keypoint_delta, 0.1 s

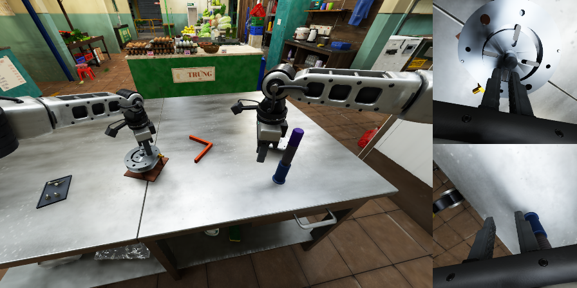R 131 319 334, 0 100 0, 18 0 98, 28. L -265 411 448, -2 100 2, -53 -2 85, 13. Base. Head 0 40. Camera 491, 0 64 77, 100 0 0

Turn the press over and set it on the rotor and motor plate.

L500497500496500506504500494 B500500500
